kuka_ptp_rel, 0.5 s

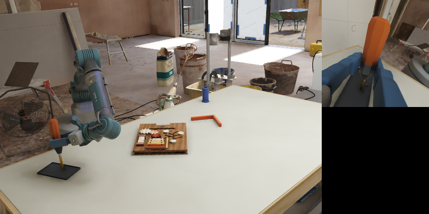R joints 22 51 76 -49 109 -39, 437 -351 136, -85 -42 -31, -45 89 0, 33. Torso joints 16. Base. Camera 1688 -879 713, -71 62 -34, 67 74 -5

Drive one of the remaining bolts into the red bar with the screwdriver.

PTP_REL {A1 -4.13, A2 -1.21, A3 2.18, A4 -2.67, A5 -3.11, A6 -1.23}
GRIP(19.5)
